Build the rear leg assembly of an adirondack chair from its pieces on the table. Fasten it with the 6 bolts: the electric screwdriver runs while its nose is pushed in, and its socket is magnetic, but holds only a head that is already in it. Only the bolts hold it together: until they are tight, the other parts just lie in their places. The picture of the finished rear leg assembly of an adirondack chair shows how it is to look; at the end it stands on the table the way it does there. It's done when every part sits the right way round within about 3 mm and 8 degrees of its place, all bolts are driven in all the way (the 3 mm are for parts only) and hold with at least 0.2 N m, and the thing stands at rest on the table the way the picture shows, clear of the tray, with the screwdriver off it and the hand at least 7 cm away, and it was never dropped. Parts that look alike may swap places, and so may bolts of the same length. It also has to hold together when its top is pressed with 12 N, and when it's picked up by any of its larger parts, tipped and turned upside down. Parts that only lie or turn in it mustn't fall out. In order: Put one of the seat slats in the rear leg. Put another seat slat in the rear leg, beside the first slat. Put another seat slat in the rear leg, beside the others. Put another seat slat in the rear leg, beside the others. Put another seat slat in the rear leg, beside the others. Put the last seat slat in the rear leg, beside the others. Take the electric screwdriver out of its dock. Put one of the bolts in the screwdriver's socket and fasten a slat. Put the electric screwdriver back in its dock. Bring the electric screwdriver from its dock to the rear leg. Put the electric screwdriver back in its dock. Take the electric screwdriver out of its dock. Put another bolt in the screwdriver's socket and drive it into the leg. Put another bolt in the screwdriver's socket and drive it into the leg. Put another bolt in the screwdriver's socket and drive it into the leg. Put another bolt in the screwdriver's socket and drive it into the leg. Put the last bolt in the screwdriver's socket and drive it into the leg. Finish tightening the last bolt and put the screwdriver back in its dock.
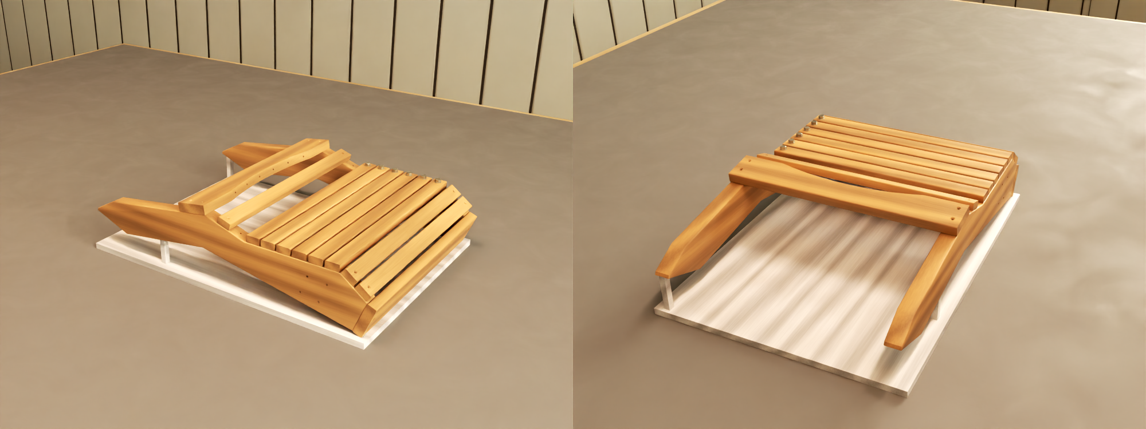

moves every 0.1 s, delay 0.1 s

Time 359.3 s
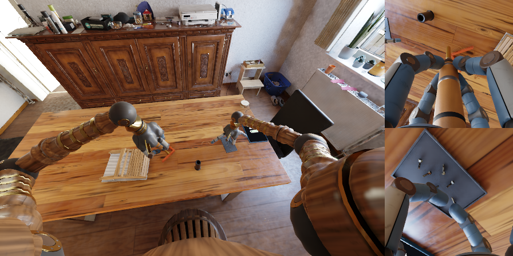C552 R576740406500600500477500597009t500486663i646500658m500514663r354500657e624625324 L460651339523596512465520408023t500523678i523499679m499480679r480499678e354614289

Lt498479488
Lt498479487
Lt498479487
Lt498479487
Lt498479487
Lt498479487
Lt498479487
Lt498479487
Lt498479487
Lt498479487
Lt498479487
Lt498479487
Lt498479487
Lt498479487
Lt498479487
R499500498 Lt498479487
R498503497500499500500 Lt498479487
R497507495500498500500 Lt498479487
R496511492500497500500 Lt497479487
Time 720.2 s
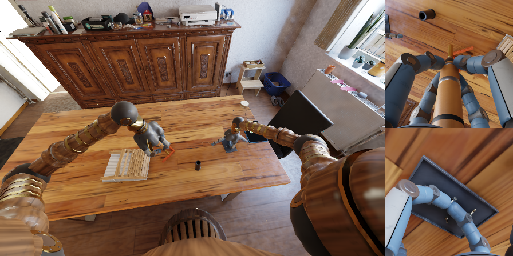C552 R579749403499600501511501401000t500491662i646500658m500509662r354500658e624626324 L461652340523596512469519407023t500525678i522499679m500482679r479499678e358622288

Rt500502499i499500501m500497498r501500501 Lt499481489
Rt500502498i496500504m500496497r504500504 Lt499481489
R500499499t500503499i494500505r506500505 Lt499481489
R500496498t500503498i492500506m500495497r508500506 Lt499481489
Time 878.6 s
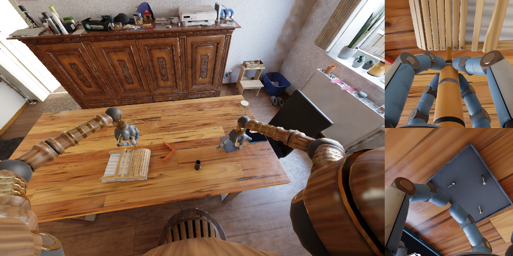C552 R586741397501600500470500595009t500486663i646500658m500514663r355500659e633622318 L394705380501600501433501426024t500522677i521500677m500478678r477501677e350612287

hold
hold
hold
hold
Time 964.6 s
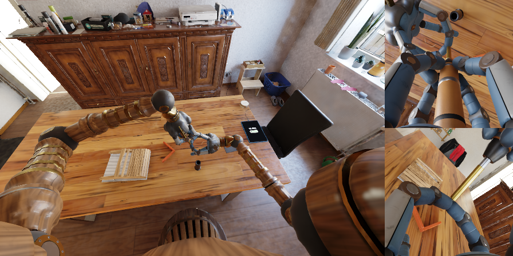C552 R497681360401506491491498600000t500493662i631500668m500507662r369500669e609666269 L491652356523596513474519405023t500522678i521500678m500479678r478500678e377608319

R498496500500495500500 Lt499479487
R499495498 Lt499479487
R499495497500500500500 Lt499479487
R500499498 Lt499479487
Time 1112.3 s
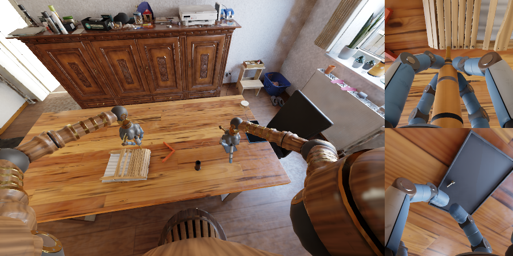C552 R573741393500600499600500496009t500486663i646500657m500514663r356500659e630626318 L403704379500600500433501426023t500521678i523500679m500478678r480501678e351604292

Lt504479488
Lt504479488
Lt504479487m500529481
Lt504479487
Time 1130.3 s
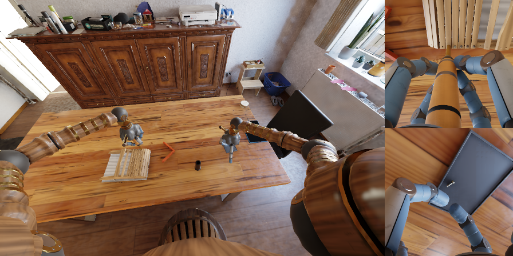C552 R572741393500600499600500496009t500486663i646500657m500514663r356500659e630626318 L403705380501600502433502426020t500524679i521487676m495484675r485507675e351605292

Lt501484491
Lt501484491
Lt501484491
Lt501484491
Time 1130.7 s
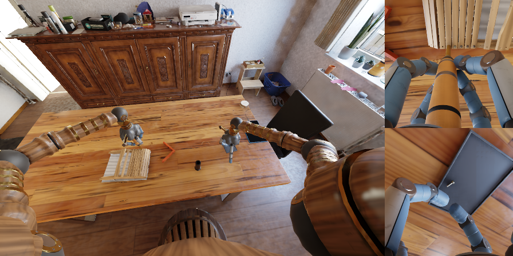C552 R572741393500600499600500496009t500486663i646500657m500514663r356500659e630626318 L403705380501600502433502426020t500524678i521487676m495484675r485507675e351605292

Lt501484491
Lt501484491
Lt501484491
Lt501484491
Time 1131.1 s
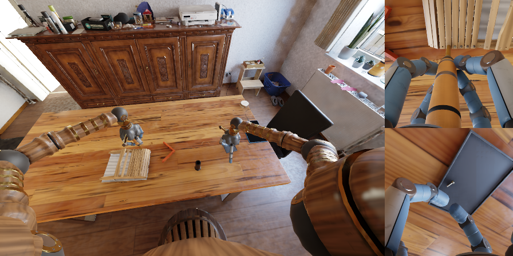C552 R572741393500600499600500496009t500486663i646500657m500514663r356500659e630626318 L403705380501600502433502426020t500524678i521487676m495484675r485507675e351605292

Lt501484492
Lt501484492
Lt501484492
Lt501484491r504499498
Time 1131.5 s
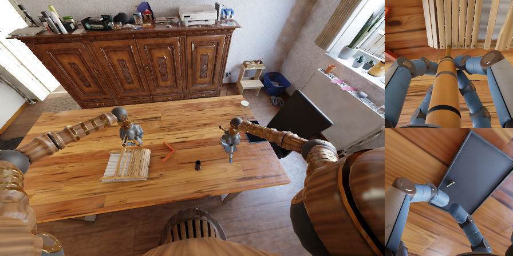C552 R572741393500600499600500496009t500486663i646500657m500514663r356500659e630626318 L403705380501600502433502426020t500524679i521487676m495484675r485507675e351605292

Lt501484491
L500501498t501484491
Lt501484491
Lt501484491
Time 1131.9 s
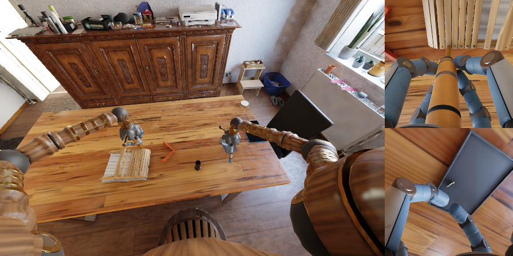C552 R572741393500600499600500496009t500486663i646500657m500514663r356500659e630626318 L403705380501600502433502426020t500524679i521487677m495484675r485507675e351605292

Lt501484491
Lt501484491
Lt501484491m502504498
Lt501484491
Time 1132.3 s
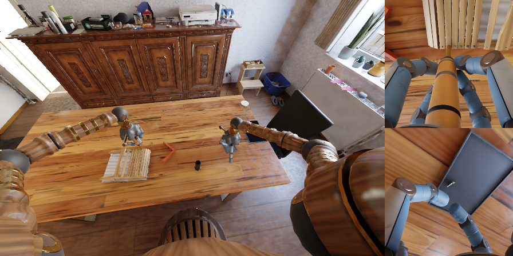C552 R572741393500600499600500496009t500486663i646500657m500514663r356500659e630626318 L403705380501600502433502426020t500524679i521487676m495484675r485507675e351605292

Lt501484491
Lt501484491
Lt501484491
Lt501484491
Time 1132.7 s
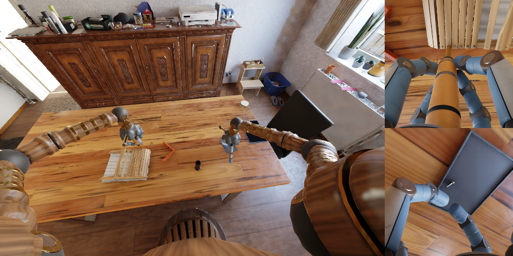C552 R572741393500600499600500496009t500486663i646500657m500514663r356500659e630626318 L403705380500600502433502426020t500524679i521487676m495484675r485507675e351605292

Lt501484491
Lt501484491
Lt501484491
Lt501484491
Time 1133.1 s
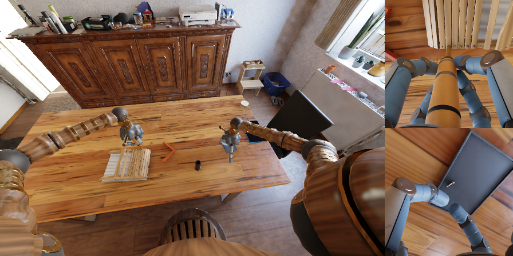C552 R572741393500600499600500496009t500486663i646500657m500514663r356500659e630626318 L403705380500600502433502426020t500524679i521487676m495484675r485507675e351605292

Lt501484491
Lt501484491
Lt501484491
Lt501484491
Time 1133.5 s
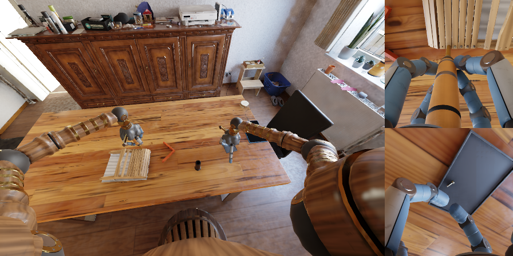C552 R572741393500600499600500496009t500486663i646500657m500514663r356500659e630626318 L403705380500600502433502426020t500524679i521487676m495484675r485507675e351605292

Lt501484491
Lt501484491
Lt501484491
Lt501484491
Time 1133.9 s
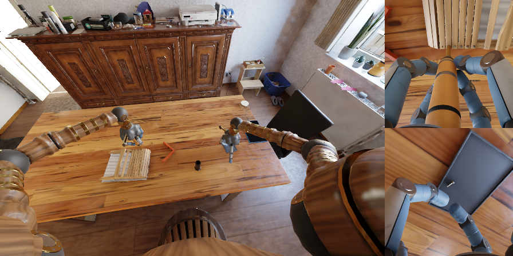C552 R572741393500600499600500496009t500486663i646500657m500514663r356500659e630626318 L403705380500600502433502426020t500524679i521487676m495484675r485507675e351605292

Lt501484491
Lt501484491
Lt501484491
Lt501484491
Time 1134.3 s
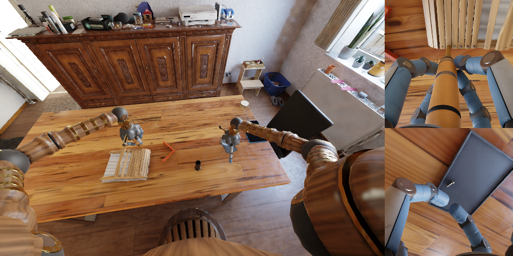C552 R572741393500600499600500496009t500486663i646500657m500514663r356500659e630626318 L403705380500600502433502426020t500524679i521487676m495484675r485507675e351605292

Lt501484491
Lt501484491
Lt501484491
Lt501484491
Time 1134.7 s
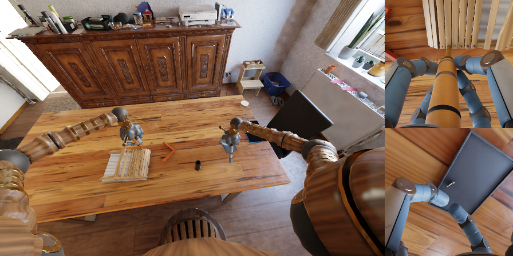C552 R572741393500600499600500496009t500486663i646500657m500514663r356500659e630626318 L403705380500600502433502426020t500524679i521487676m495484675r485507675e351605292

Lt501484491
Lt501484491
Lt501484491
Lt501484491
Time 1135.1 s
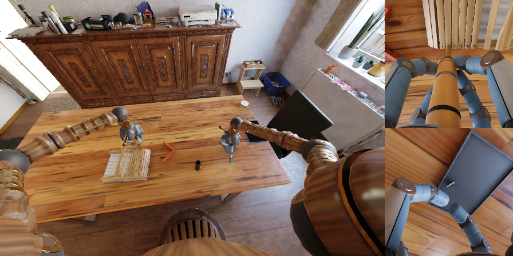C552 R572741393500600499600500496009t500486663i646500657m500514663r356500659e630626318 L403705380500600502433502426020t500524679i521487676m495484675r485507675e351605292

Lt501484491
Lt501484491
Lt501484491
Lt501484491
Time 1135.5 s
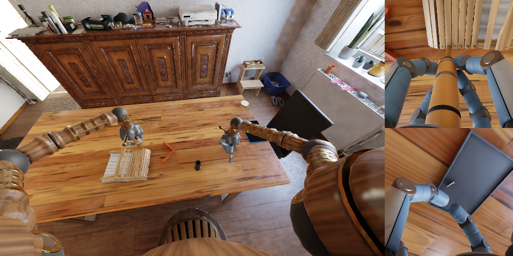C552 R572741393500600499600500496009t500486663i646500657m500514663r356500659e630626318 L403705380500600502433502426020t500524679i521487676m495484675r485507675e351605292

Lt501484491
Lt501484491
Lt501484491
Lt501487493i487520494m502502499r502498500
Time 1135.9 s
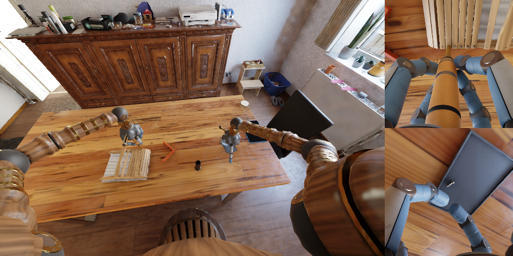C552 R572741393500600499600500496009t500486663i646500657m500514663r356500659e630626318 L403705380500600502433502426020t500524679i521487676m495484675r485507675e351605292

L499501498t501488494i489519495m502501499r501498500
L499500499t501490495i490519496m502500500r500498501
L499500500t501490495i492519496m502499500r499498500
L498500501t501491495i492518497m501499501r499498500
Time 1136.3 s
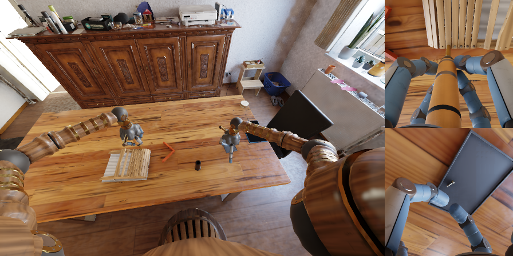C552 R572741393500600499600500496009t500486663i646500657m500514663r356500659e630626318 L403705380501600502433502426021t500524679i521487677m495484675r484506676e351605292

L498500501t501491495i493517497m501498501
L498500500500500501500m504502499r503495498
L498500499502500501500t501490496e501497503
L498500499503500502500i493515497m503502499r502497499
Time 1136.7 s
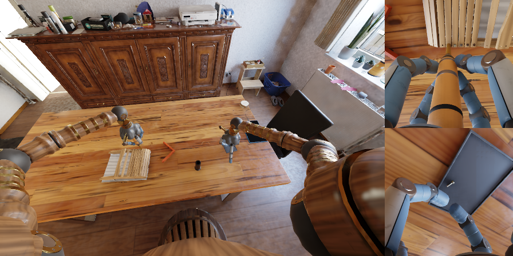C552 R572741393500600499600500496009t500486663i646500657m500514663r356500659e630626318 L402705381501600502433502426024t500526679i522489677m497483675r484503675e352605293

L499500498503500502500m500499501r499500501
L501500498503500501500m501500500r498501502
L500500499502500501500i493513498r501500500
hold
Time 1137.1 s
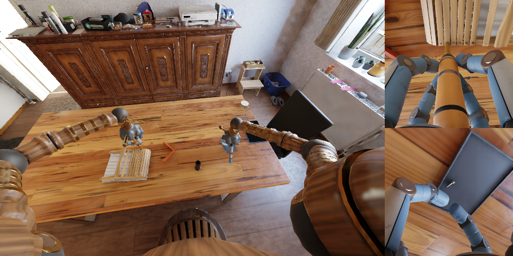C552 R572741393500600499600500496009t500486663i646500657m500514663r356500659e630626318 L402705381499600506433504426024t500527680i523491677m500484675r484501676e351604292

hold
hold
hold
hold
